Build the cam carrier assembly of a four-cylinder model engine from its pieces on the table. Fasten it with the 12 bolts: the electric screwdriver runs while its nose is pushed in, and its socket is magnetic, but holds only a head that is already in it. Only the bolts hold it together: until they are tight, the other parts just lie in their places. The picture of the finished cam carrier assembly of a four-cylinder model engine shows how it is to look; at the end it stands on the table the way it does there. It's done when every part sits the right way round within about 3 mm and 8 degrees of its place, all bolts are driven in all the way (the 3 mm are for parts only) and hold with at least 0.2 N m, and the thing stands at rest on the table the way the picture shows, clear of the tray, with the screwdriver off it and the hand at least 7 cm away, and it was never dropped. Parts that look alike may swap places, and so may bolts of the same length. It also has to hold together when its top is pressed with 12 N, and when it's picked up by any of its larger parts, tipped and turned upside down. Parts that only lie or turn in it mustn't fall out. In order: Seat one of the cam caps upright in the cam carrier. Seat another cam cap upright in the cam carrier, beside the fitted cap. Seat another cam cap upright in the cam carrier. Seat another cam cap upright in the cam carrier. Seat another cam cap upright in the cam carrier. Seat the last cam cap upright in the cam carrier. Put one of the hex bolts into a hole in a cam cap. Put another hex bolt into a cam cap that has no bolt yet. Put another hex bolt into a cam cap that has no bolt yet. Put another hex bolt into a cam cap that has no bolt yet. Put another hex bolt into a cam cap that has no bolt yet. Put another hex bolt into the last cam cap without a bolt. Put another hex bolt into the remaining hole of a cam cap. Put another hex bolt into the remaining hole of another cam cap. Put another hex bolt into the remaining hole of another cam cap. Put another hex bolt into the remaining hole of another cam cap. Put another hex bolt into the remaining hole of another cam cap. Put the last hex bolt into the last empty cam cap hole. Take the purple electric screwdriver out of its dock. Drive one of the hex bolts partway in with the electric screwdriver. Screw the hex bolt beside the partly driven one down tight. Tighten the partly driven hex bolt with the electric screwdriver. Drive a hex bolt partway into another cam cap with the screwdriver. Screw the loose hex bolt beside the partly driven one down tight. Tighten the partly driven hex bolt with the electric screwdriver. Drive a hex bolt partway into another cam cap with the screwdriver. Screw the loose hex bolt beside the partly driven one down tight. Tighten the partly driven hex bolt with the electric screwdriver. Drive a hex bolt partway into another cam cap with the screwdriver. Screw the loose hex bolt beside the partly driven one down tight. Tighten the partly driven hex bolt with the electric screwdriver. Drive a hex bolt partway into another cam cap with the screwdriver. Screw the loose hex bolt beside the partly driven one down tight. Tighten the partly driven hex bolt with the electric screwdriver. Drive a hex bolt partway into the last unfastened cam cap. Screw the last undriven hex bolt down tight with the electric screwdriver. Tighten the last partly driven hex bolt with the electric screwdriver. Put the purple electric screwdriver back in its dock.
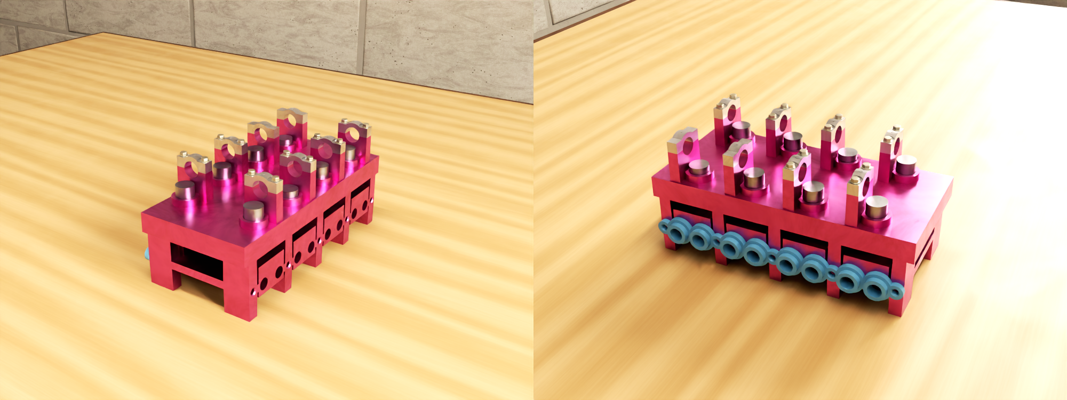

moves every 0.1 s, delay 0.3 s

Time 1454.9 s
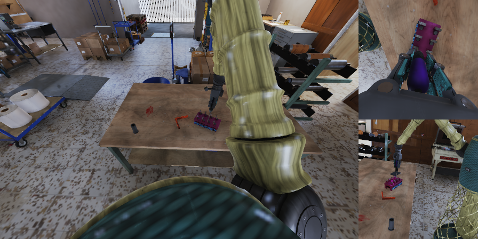C546 R567647430499600500547500588029e534495363 E473547

R499500499
hold
R499500499
hold
hold
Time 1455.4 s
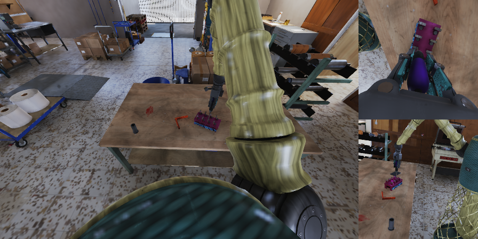C546 R567647430499600501547500588029e534495363 E473547

hold
hold
hold
hold
hold
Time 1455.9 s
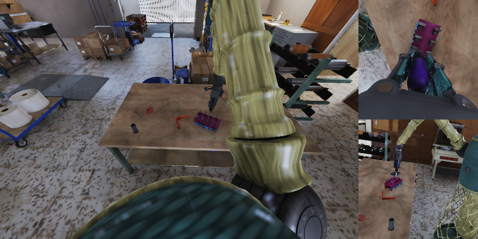C546 R567647430498600501547500588029e534495363 E473547

hold
hold
hold
hold
R501500498e501501500
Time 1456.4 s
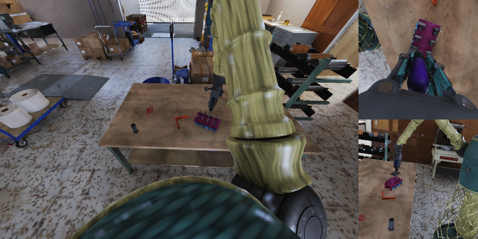C546 R567647430498600501547500588029e534495363 E473547

hold
R501500497
hold
hold
hold
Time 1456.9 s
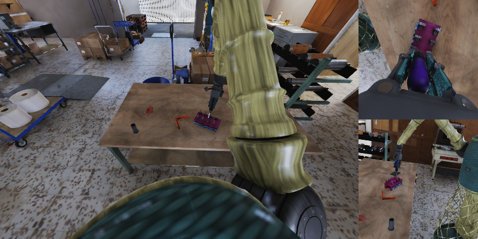C546 R567647430498600502547500588029e535494362 E473547

hold
R500501500
hold
hold
hold
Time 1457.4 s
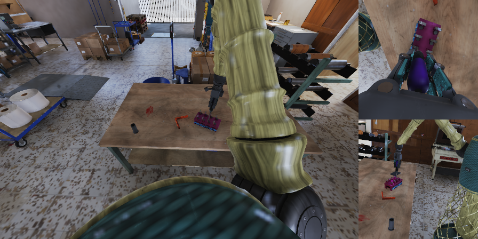C546 R568647429499600501547500588029e535494362 E473547

hold
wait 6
R500500499
R500496497
R501493495
R502492492
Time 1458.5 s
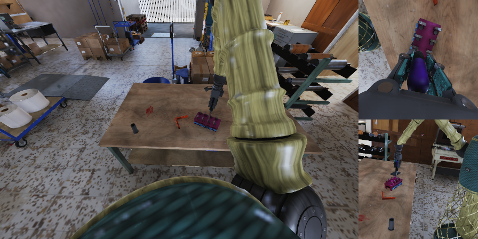C546 R568647429498600501547500588029e535494362 E473547

R502493490
R501496492
hold
hold
R499498500
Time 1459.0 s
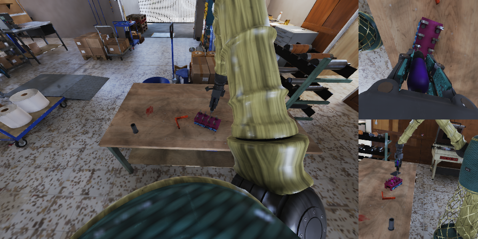C546 R569644426499600501547500588029e535491360 E473547

hold
hold
R500498499
hold
hold
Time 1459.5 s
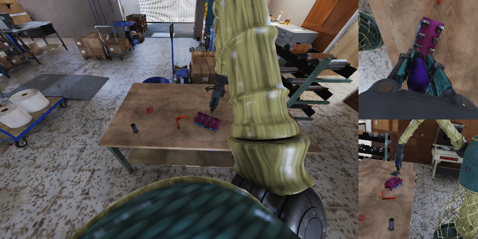C546 R568644426499600500547500588029e535491360 E473547

hold
hold
hold
hold
hold
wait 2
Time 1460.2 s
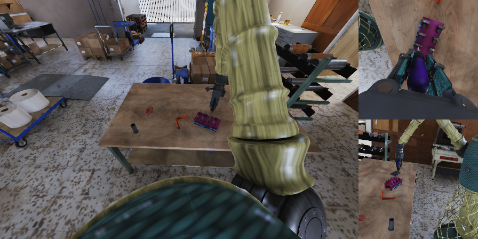C546 R569644425499600500547500588029e535491360 E473547

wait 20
R499499504
R498499509
R498501510
R498503508
R499503504
hold
R499499499
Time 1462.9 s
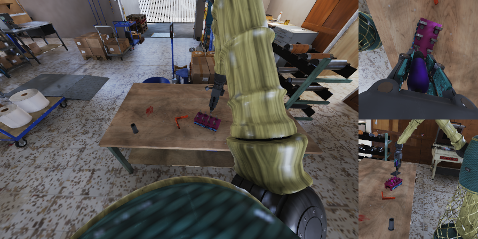C546 R568645429499600500547500588029e534494362 E473547

R499499499
R499500499
R499501500
hold
R500500499
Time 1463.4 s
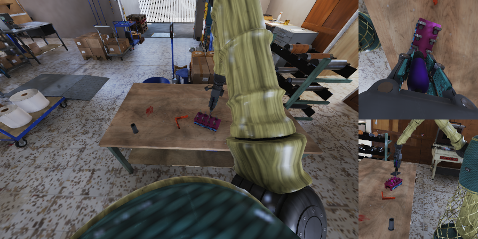C546 R568646430499600500547500588029e534494363 E473547

R500501499500500499500
hold
hold
hold
hold
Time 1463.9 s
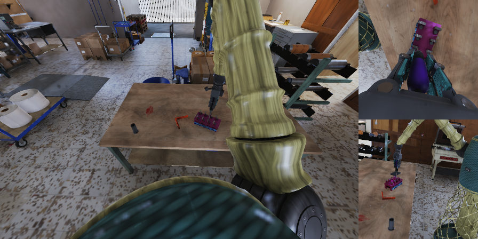C546 R568646430499600500547500588029e534495363 E473547

hold
hold
hold
hold
hold
hold
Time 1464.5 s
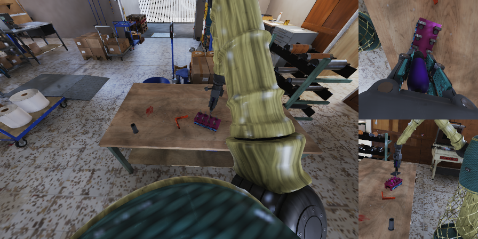C546 R568646430499600500547500588029e534495363 E473547

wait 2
R500499499
R500496497
R500493493
R501491489
R501493489
R500496493
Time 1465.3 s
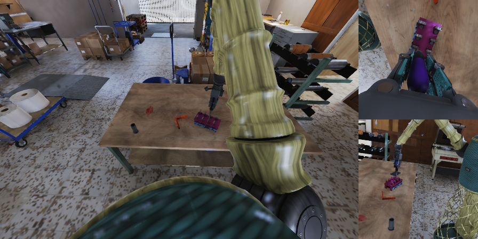C547 R568646429499600500547500588029e533493361 E473547

R500499498
R500499500
hold
hold
hold
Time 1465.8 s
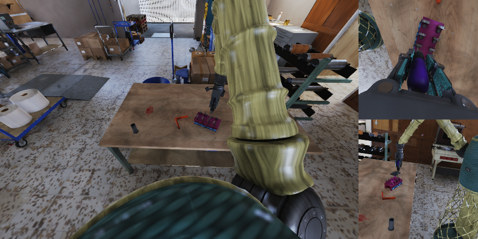C547 R568644426499600500547500588029e534491360 E473547

hold
hold
hold
hold
hold
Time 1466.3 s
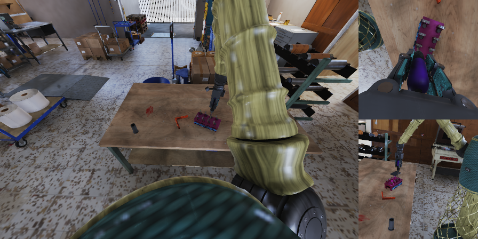C546 R568644426499600500547500588029e534491360 E473547

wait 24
R499499503
R498500508
R498502510
R498503508
R499502504
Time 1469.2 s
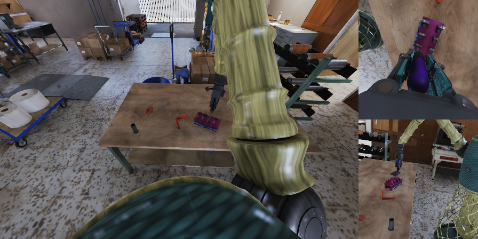C546 R568644427499600500547500588029e533492361 E473547

R499500501
R499500499
hold
R500500499
hold
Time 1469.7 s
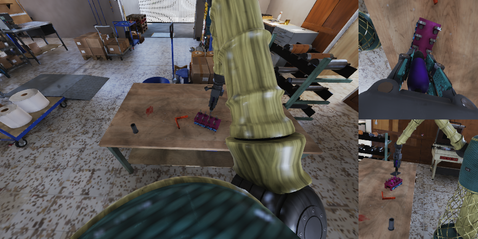C546 R568646430499600500547500588029e533494362 E473547

R499500499
R499500499
hold
R500500500
hold
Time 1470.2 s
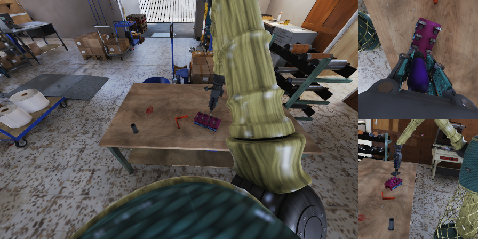C546 R568646430499600500547500588029e533495363 E473547

R500501499
hold
hold
hold
hold
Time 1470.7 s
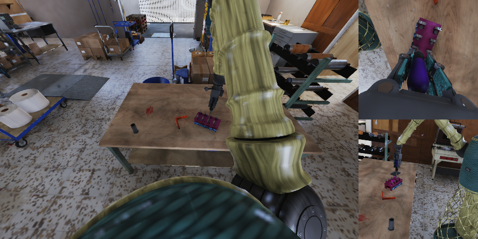C546 R568646430499600500547500588029e534495363 E473547

hold
hold
hold
hold
hold
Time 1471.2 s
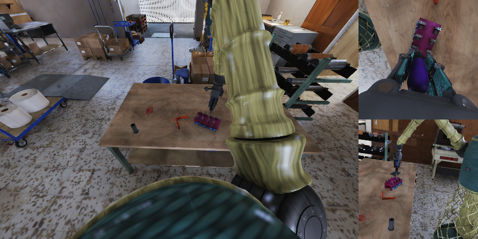C546 R568646430499600500547500588029e534495363 E473547

R500499499
R501496498
R501493495
R501492491
R501493488
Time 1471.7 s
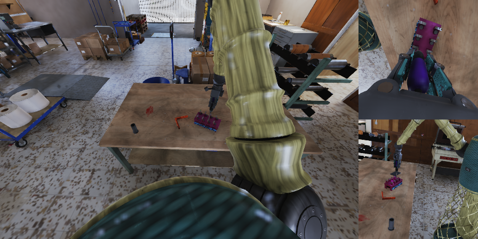C546 R568646429499600500547500588029e534494362 E473547

hold
R500499497
hold
hold
hold
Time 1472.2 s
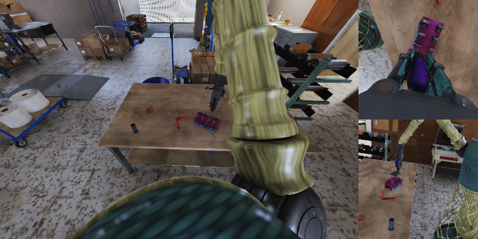C546 R568644426499600500547500588029e534492360 E473547

hold
hold
hold
hold
hold
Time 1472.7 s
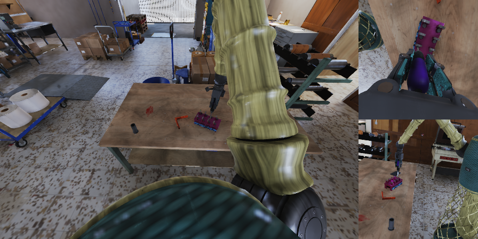C546 R568644426499600500547500588029e534492360 E473547

hold
hold
hold
hold
hold
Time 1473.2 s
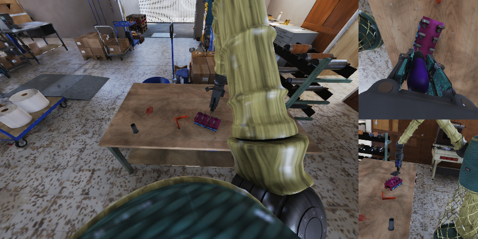C546 R568644426499600500547500588029e534492360 E473547

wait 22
R499498500
R498499505
R497500510
R497502509
R498503506
hold
R500499499
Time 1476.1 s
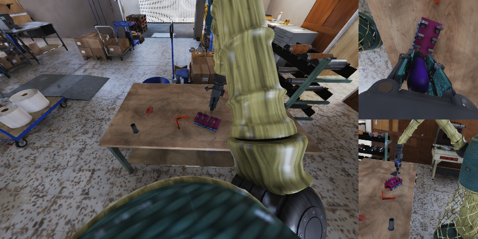C546 R568645429499600500547500588029e533494362 E473547

R500499498
R499500498
R499500499
hold
R500499500
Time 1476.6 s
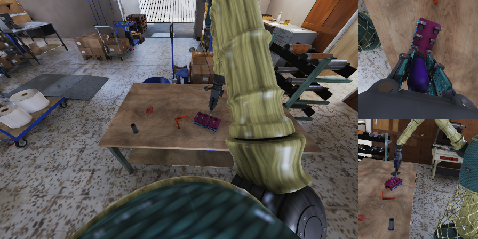C546 R568646429499600500547500588029e533494362 E473547

hold
hold
R499500499
hold
hold
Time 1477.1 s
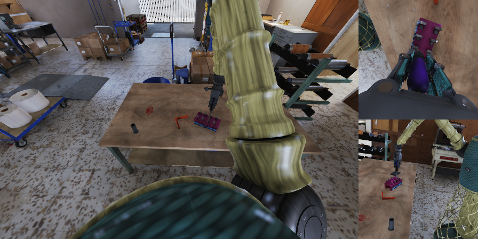C546 R568646429499600500547500588029e533495363 E473547

R500500500
hold
hold
hold
hold
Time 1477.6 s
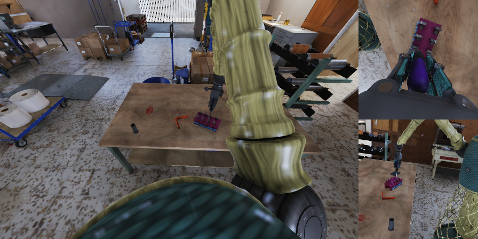C546 R568646430499600500547500588029e533495363 E473547

R500500500500500500500
hold
hold
R499500499
hold
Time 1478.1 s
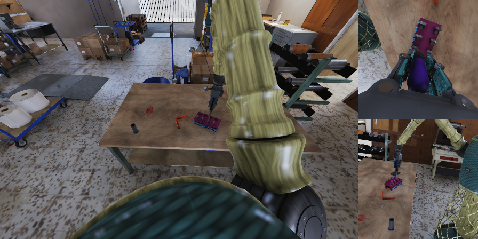C546 R568646430499600500547501588029e534495363 E473547

hold
hold
hold
hold
hold
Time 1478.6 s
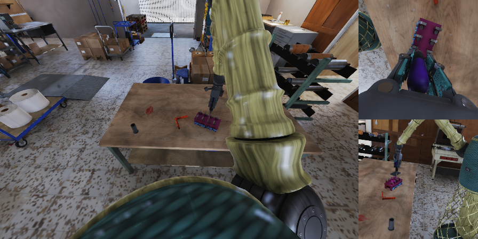C546 R567646429499600500547500588029e533495363 E473547

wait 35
R500500499500498500500
R500500499500495500500
R500500499500493500500
R500501500500492500500
R500501500500492500500
